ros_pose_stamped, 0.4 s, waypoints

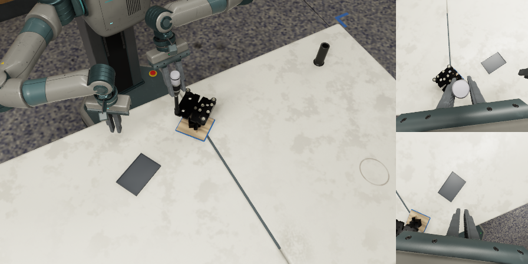R 573 -303 964, -1 0 -100, -67 -74 0, 12. L 600 -69 1025, 34 -3 -94, -9 -100 0, 33. Base. Camera 1322 -527 2128, -42 32 -85, 59 81 1
right_pose: {position: {x: 0.5729, y: -0.3031, z: 0.9638}, orientation: {x: 0.933, y: -0.359, z: -0.002, w: 0.001}}
right_gripper: {position: 0.0118}
left_pose: {position: {x: 0.5995, y: -0.0693, z: 1.0255}, orientation: {x: 0.984, y: -0.044, z: 0.175, w: 0.007}}
left_gripper: {position: 0.0328}
base: {forward: 0.0000, left: 0.0000, turn_left: 0.000}

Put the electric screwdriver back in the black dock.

right_pose: {position: {x: 0.5727, y: -0.3031, z: 0.9639}, orientation: {x: 0.933, y: -0.359, z: -0.002, w: 0.001}}
left_pose: {position: {x: 0.6010, y: -0.0573, z: 1.0710}, orientation: {x: 0.984, y: -0.044, z: 0.175, w: 0.006}}
left_gripper: {position: 0.0177}
base: {forward: 0.0001, left: 0.0000, turn_left: 0.000}
